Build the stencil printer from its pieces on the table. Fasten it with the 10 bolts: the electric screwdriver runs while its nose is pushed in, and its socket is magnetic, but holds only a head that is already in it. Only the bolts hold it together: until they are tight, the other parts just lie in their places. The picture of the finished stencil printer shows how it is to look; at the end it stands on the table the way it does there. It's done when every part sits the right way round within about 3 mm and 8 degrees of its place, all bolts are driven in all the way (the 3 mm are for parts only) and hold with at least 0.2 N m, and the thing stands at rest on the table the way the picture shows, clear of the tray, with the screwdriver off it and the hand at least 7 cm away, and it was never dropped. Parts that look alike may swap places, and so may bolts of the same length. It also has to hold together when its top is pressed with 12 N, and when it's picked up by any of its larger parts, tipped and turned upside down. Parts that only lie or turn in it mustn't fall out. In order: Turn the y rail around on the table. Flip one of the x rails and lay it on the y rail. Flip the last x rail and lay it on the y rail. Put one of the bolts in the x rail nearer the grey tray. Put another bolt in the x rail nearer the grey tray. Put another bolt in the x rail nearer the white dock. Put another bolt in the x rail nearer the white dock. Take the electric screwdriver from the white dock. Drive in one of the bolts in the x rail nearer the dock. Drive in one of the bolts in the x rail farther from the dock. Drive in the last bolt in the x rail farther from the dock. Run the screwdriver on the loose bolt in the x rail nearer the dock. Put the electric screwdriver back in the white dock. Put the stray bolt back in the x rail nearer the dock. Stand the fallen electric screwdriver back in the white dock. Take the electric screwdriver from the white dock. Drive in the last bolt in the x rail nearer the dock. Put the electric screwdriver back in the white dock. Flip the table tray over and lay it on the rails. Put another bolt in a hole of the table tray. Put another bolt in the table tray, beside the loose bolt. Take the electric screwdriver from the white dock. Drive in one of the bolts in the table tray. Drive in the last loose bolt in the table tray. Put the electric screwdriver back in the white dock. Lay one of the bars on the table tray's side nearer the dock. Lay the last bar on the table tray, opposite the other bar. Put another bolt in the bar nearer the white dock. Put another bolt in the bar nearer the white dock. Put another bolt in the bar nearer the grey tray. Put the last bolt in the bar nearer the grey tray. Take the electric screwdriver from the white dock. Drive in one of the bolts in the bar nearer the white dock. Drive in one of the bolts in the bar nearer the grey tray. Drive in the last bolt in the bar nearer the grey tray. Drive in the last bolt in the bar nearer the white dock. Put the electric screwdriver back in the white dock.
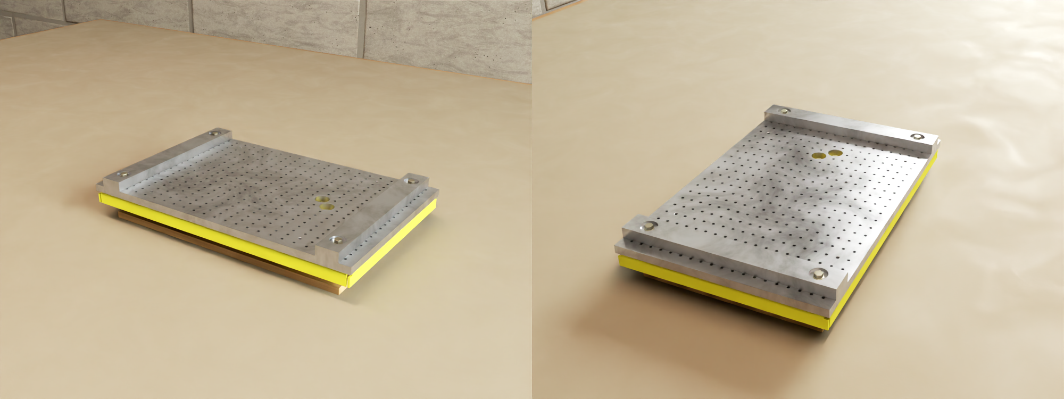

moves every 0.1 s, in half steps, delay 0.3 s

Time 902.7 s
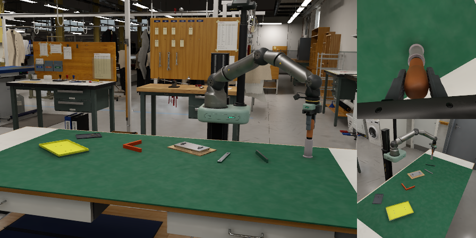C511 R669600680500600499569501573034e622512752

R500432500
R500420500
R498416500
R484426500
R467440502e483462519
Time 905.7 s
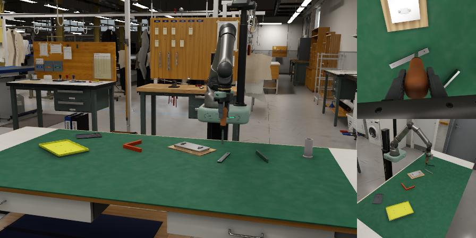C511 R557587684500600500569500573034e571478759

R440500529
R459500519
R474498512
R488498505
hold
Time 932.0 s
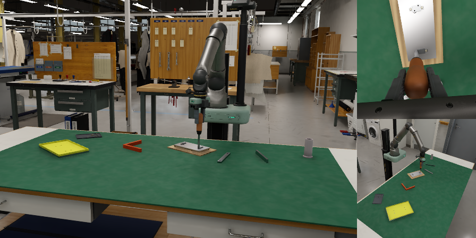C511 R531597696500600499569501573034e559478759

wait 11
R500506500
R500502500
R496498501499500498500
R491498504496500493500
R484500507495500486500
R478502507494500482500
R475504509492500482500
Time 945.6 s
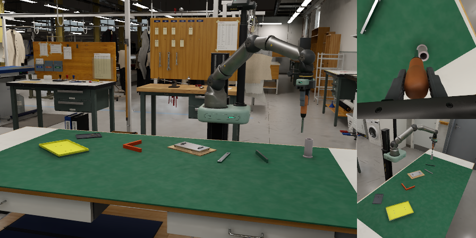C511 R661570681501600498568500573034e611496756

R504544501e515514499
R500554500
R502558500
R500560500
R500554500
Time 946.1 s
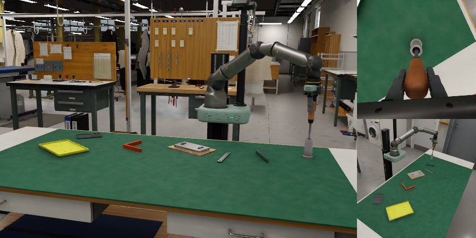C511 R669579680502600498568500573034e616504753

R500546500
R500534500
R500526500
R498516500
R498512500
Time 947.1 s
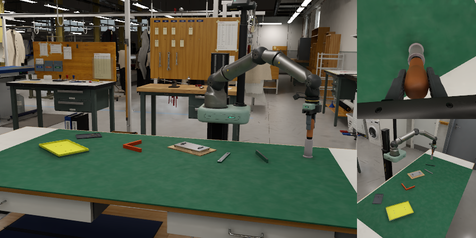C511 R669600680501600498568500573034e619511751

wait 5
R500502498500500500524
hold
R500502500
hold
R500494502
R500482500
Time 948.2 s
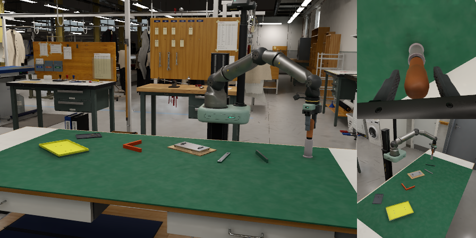C511 R669600679501600499568500573058e619512750

R500464500
R500446500
R498432500
R498426500
R498436501
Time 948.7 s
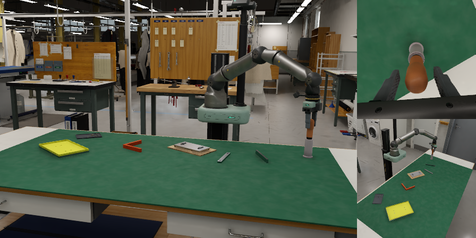C511 R669596680501600498568500573058e618510751

R500456502
R500476500
hold
R500498500
hold
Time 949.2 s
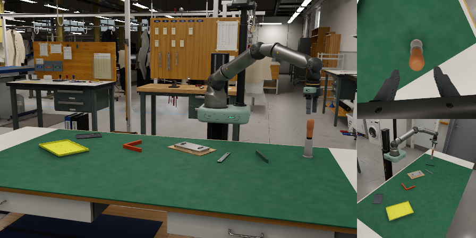C511 R669579680502600498568500573058e616504753

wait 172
R500498500
R500490500
R500482500
R502476500
R502472500
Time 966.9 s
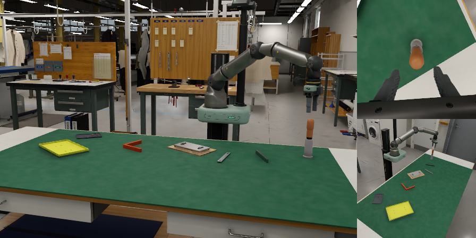C511 R669577680501600499568500573058e616504753

R500476500
R498482500
hold
hold
hold
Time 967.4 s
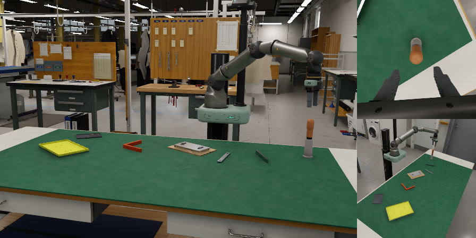C511 R669571680502600498568500573058e615503754

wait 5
B500498500
B500493500
B500487500
B500480500
B500474500
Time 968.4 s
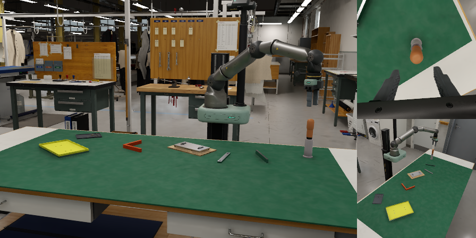C511 R669570680501600498568500573058e615503754

B500468500
B500463500
B500458500
B500453499
B500448499
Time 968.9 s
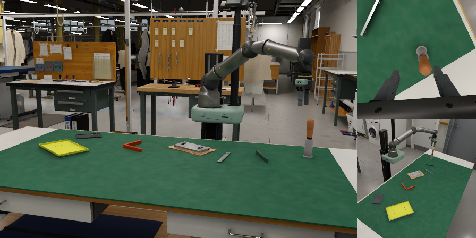C511 R657570683501600498568500573058e603503757

B500444500
B500441500
B500437500
B501435500
B501433500
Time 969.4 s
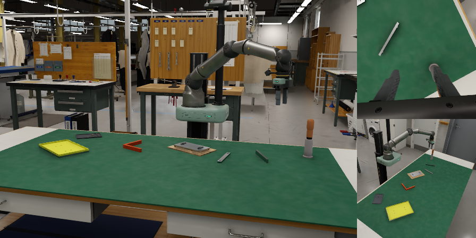C511 R630570689501600498569500573058e577503763

B500431499
B500430499
B500429500
B500429500
B501429500
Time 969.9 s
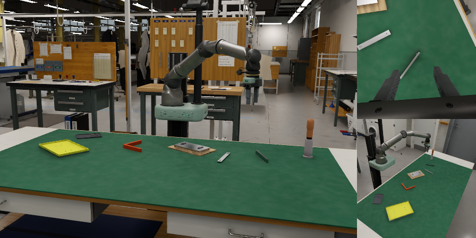C511 R594570698501600498569500573058e541503772

B501431499
B500433499
R501498502 B500435500
B500437500
B500440500
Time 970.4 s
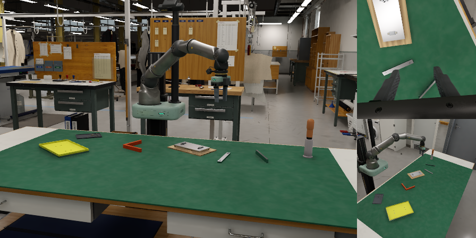C511 R555570707501600499569500573058e502503781

B501444500
B501448500
B500453499
B500458499
B500463500
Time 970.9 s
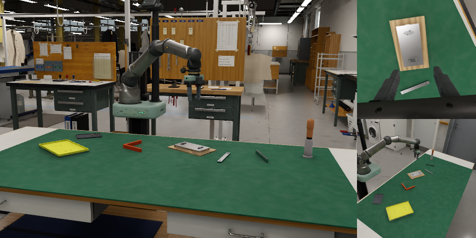C511 R522570716502600498569500573058e468502790

B500469500
B500475500
B501480500
B501486500
B499493500
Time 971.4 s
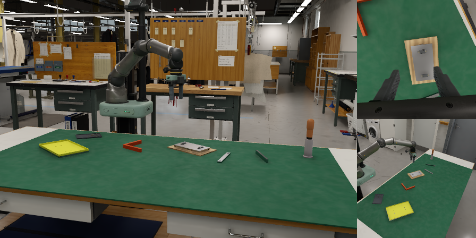C511 R499570721502600498569500573058e446502795

hold
hold
hold
hold
hold
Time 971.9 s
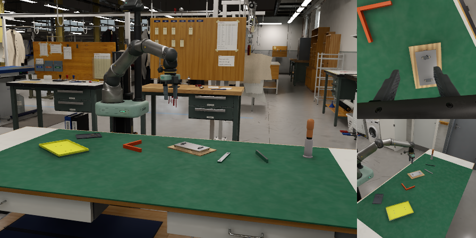C511 R493570723501600498569500573058e440502797

hold
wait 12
R492502498
R484506496500500500503
R469510493
R455512489500500500492
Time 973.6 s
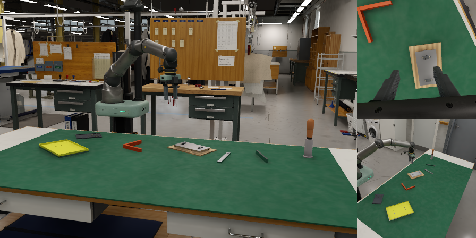C511 R493570722501600498569500573058e440502797

R439516488500502500500
R428522485
R414524480
R409528478500500500495
R404530479
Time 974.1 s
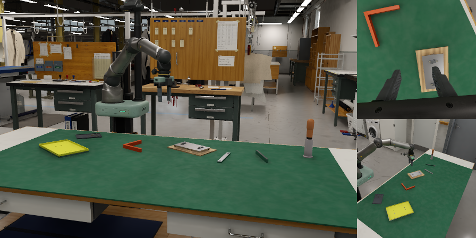C511 R483573720501600499569500572053e435498797

R404530479500502500497
R407528478
R407528476501502502497
R405528478
R404530479500500500497
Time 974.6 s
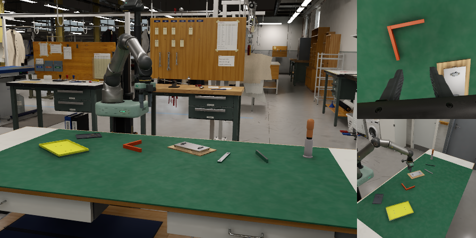C511 R458581714502600498570500572045e423493795

R406530482500502500500
R408530480500502500497
R408528480
R406524482e467510484
R408524480500502502500
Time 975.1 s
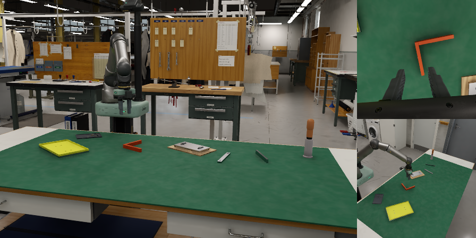C511 R431589708501600499571500571039e412493790

R410526479500502502495
R410528479
R410528479500502500497
R409530478
R407530476500502500497
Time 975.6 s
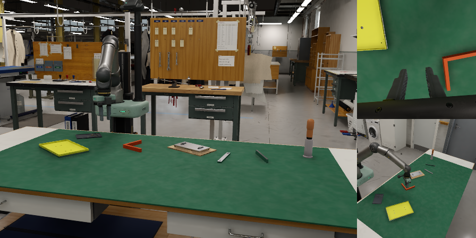C511 R405597703500600499572500570031e402497784

R407528478
R408528480500500502497
R408526482500500502500
R408526482500502500497
R404526479
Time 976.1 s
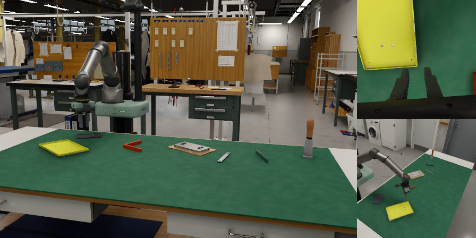C511 R380605696501600499573500569025e389505778

R404528479
R414532482
R428536485500502502497
R445536489
R459536490
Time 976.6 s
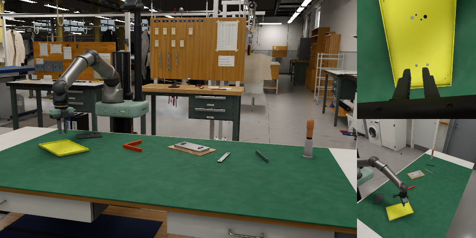C511 R353612691500600500573500568019e374519772

R473534494
R482530496
R493520496
R499512498
R500506498
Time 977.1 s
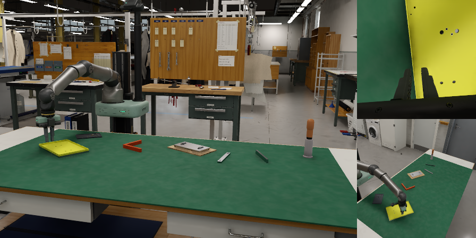C511 R339622688500600500574500568016e366533770

hold
hold
hold
hold
hold
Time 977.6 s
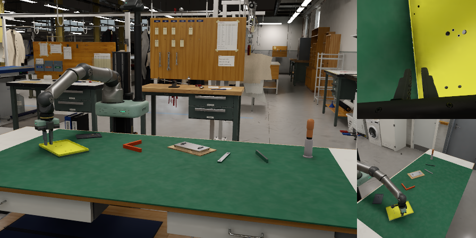C511 R338625687500600499574501568016e365537769

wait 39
R500502500500500500503
R500506500
R500510500500500500493
R500518500
R500524500500500500496
R500524498
R500520498
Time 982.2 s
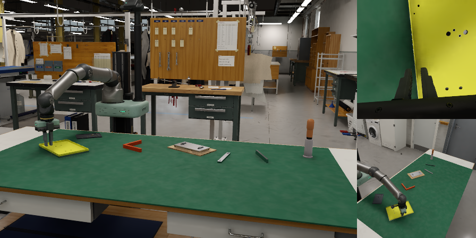C511 R338627687500600499574501568012e365538769

R500514500
R500512500
R500508500
R500504500
hold
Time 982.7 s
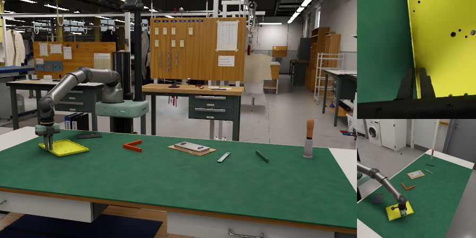C511 R338632687500600500574501568010e365542768

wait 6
R500502500500498500489
hold
R498500500500500500500
hold
hold
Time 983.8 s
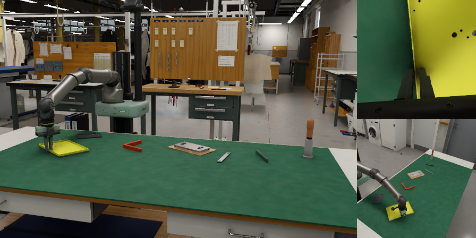C511 R338633687499600499573501568002e365543768

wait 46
R500498500
R500496500497500503500
R500490500495500505500
R501484502494500509500
R501478502491500510500
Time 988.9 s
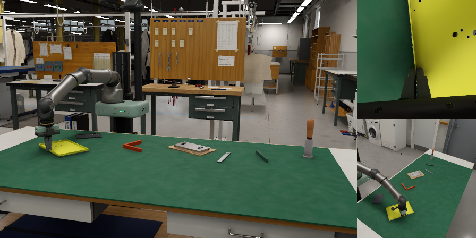C511 R338633687500600500574501568002e364543768

R503474503489498512500
R505464505488498516500
R505460505486498517500
R506460508486498517500
R508462510485498519500e553444512
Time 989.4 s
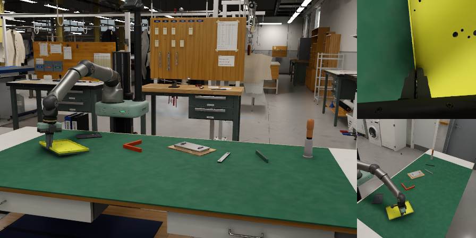C511 R338629687491599492573512567002e368532769

R510460511483500521500
R514460511482500523500
R515460514482500523500
R515460516483498521500
R516462518483498521500
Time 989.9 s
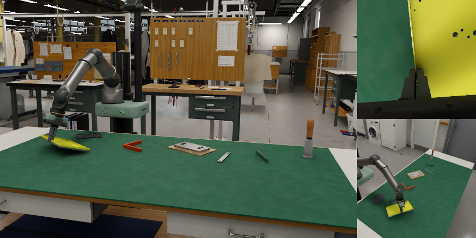C511 R340620689474593476569536563002e381515773

R518464519482500523500
R518466519482498523500
R520470519483498521500
R520472519485498521500
R522472522485498521500
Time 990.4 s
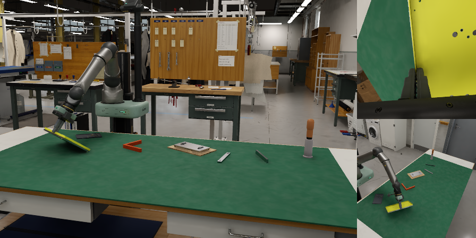C511 R344610693456580460559560554001e402506778

R523474524485498521500
R525476524483498521500
R527478525483498521500
R527478525485498521500
R527482525485500521500
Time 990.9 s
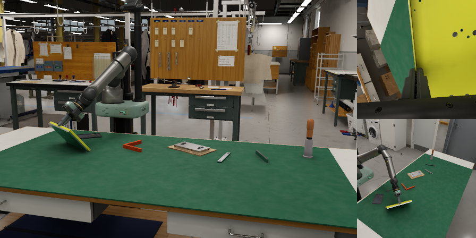C511 R350603699442562447546578542001e430512784

R527482525483500521500
R527484525485500521500
R524486522485500519500
R524488522486500517500
R524490520486500517500
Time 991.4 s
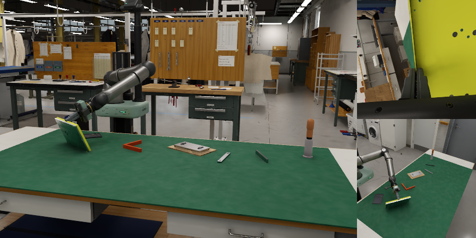C511 R357597705432539438529592526001e457534795

R520492519488500516500
R517494516490500514500
R513494513491500510500
R512496511492498508500
R508496508494498507500
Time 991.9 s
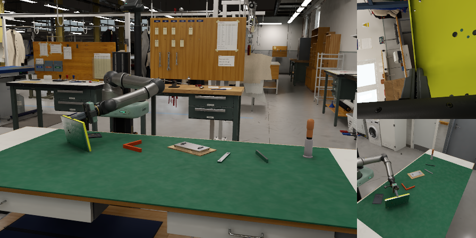C511 R363595710427519434514598513001e470561808

R507496506497500505500
hold
R501494502
R500490502
R500484502
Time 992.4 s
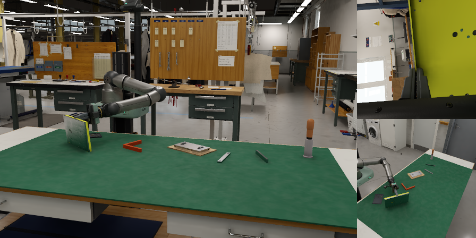C511 R366595713426511433507599508001e473575815

R500474500
R502466500
R501460502
R500460502
R498462500
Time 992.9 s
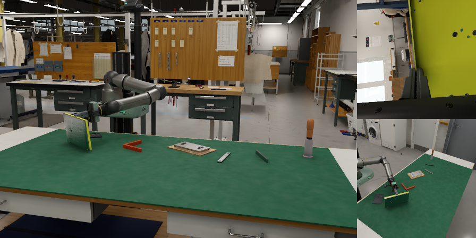C511 R366592713426512433508599509001e473572815

R498466500495500503500
R500474502
R502480500
R502486500
hold
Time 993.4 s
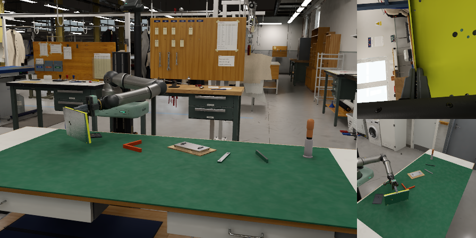C511 R366583713426511433507599508001e474564814

hold
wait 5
B500502500
B500510500
B500521500
B500533500
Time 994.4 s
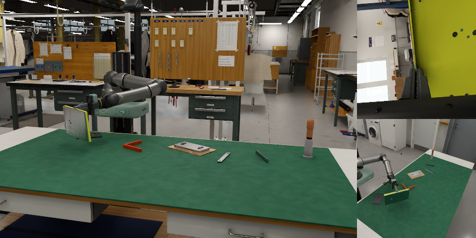C511 R366582713426510433507599508001e474563814

B500543500
B500551500
B499556500
B499560500
B500563501
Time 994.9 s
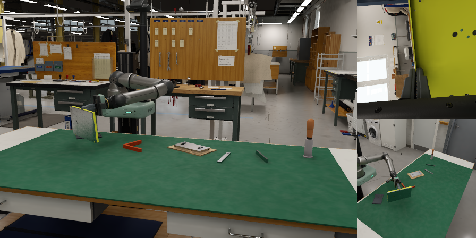C511 R379582709426510433507599508001e487563811

B500563501
B499561500
B499556500
B500549500
B500540500
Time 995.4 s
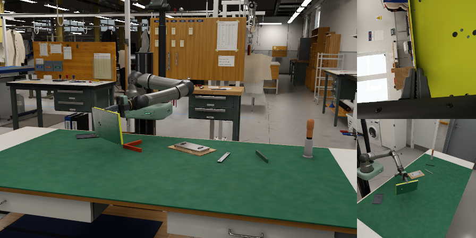C511 R413582701426510433507599508001e520563803

B500531500
B500521500
B500509500
hold
hold
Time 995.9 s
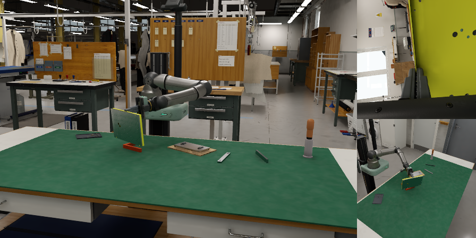C511 R437582695426511433507599508001e545563797

hold
hold
hold
hold
hold
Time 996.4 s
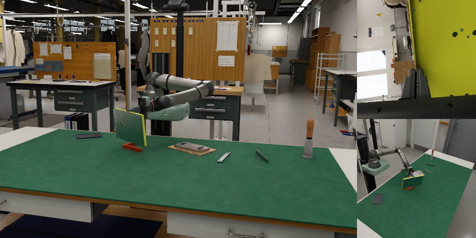C511 R439582694426511433507599508001e547563796

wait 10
R502496500
R508496502
R516494500
R525492500498498501500
R535492498
R548492499500498502500
R561494496500496502500
